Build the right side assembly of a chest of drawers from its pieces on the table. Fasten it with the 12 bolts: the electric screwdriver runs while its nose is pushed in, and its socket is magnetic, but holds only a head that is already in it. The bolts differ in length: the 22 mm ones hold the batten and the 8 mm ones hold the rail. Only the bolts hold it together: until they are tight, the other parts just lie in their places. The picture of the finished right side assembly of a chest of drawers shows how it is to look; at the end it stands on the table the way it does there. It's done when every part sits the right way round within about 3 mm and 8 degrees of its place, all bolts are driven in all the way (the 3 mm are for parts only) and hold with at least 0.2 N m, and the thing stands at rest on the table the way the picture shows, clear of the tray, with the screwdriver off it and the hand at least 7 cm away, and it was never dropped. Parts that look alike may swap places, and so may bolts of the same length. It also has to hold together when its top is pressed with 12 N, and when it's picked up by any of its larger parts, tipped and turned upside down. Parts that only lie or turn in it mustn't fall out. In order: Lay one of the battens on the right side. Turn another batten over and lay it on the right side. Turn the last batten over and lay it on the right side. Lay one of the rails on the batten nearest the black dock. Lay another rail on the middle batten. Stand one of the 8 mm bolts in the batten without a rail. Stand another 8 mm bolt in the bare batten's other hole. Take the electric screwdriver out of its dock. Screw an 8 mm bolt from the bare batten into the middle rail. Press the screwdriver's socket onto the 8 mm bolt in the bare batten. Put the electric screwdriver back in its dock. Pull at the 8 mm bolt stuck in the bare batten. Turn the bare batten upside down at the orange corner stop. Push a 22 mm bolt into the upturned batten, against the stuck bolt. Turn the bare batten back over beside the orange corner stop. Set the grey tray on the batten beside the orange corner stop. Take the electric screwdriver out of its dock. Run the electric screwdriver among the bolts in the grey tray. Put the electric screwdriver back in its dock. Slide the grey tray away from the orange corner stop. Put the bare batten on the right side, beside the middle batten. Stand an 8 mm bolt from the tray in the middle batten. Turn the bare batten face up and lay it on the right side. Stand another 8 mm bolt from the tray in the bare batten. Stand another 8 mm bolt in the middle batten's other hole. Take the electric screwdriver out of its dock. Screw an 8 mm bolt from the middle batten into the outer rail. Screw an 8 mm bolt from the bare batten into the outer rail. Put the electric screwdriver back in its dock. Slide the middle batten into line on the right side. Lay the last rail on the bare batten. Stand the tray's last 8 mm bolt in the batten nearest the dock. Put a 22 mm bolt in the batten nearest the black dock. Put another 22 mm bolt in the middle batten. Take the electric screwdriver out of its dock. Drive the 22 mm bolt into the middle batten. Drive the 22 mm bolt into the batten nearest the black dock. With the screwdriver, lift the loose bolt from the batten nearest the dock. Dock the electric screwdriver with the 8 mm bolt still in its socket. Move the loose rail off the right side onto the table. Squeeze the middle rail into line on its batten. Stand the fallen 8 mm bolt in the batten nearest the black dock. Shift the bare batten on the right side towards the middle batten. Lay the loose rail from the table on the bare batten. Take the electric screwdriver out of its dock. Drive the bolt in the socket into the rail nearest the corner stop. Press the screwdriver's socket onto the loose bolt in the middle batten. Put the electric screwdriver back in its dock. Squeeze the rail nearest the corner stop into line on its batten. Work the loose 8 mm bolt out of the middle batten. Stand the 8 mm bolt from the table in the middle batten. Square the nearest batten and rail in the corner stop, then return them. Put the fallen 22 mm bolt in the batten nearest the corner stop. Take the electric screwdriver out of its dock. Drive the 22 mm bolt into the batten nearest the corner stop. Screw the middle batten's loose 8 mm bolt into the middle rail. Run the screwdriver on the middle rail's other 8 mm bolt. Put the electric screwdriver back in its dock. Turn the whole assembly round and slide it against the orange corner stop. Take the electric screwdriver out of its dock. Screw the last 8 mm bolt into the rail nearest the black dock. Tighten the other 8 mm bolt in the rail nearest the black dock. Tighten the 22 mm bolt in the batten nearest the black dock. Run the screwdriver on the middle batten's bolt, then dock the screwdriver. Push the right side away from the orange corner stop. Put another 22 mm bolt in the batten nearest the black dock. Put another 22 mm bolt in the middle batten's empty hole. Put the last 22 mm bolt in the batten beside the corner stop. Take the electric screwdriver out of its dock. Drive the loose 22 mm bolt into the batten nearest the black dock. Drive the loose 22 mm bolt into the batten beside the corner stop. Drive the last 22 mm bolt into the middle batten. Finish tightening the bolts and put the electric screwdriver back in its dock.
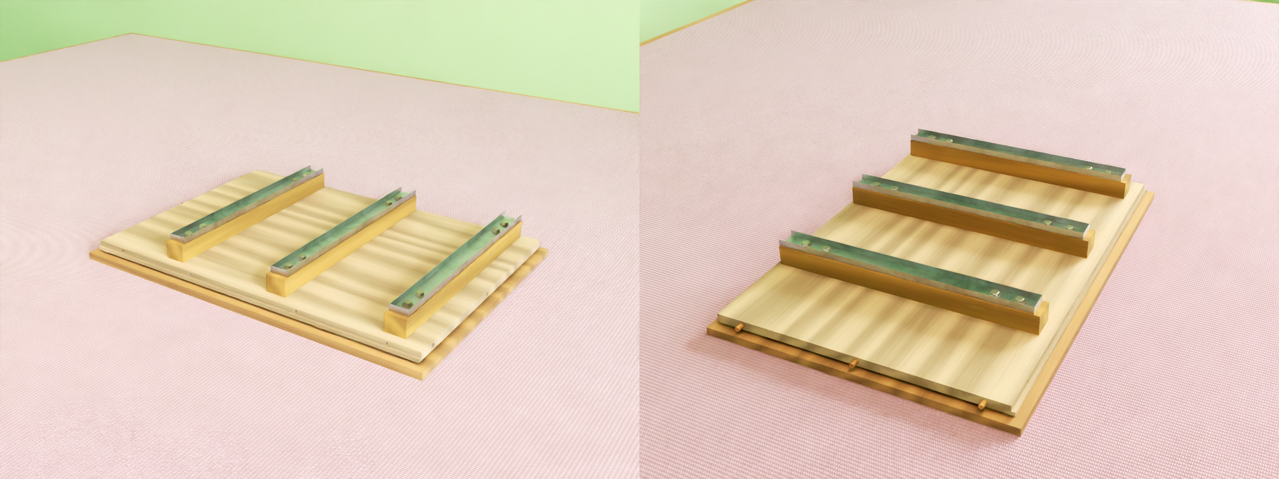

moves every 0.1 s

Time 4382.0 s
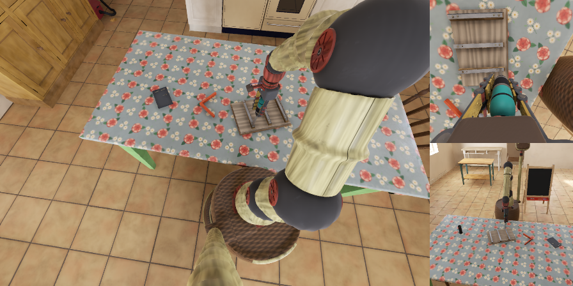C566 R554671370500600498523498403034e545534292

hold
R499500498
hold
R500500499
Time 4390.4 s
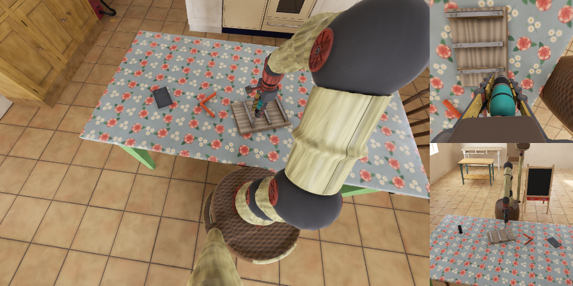C566 R554673369500600498523499403034e545534294

hold
hold
R500502498
R500503498
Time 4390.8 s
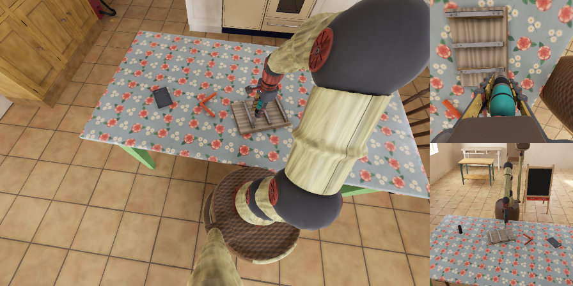C566 R554674369500600498523498403034e545535294

hold
hold
hold
hold
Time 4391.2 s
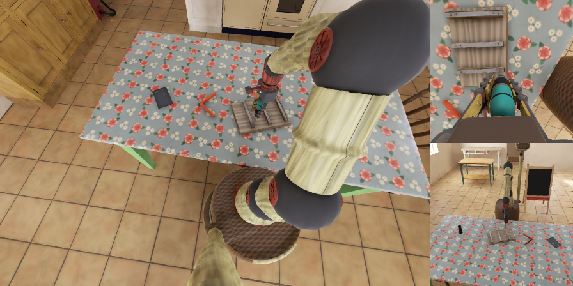C566 R554674369500600498523498403034e545535294

hold
hold
hold
R500503498
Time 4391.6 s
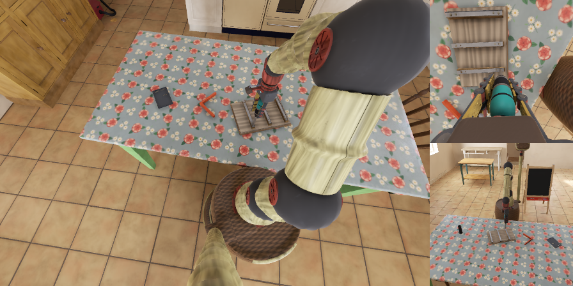C566 R554674369500600498523498403034e545535294

hold
hold
hold
hold
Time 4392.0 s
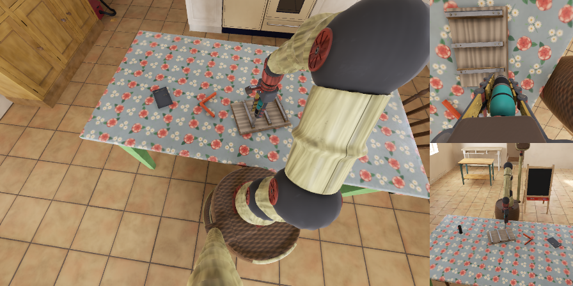C566 R554674369500600498523498403034e545535294

hold
hold
R500502498
hold
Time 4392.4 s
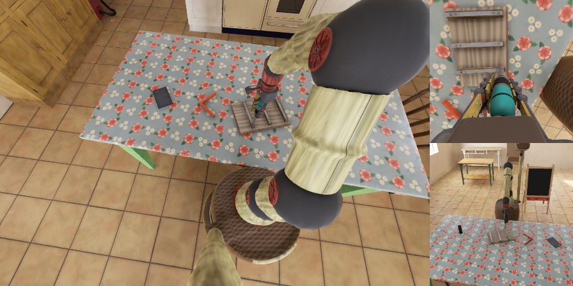C566 R554674369500600498523498403034e545535294

R500503498
hold
hold
hold
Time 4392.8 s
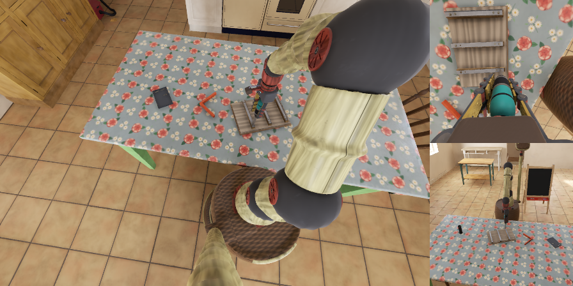C566 R554675369500600498523498403034e545535294

hold
hold
hold
R500502498
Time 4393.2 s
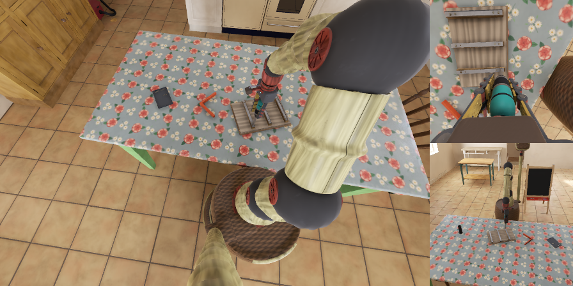C566 R554675369500600498523498403034e545535294

R500503498
hold
R500502498
hold
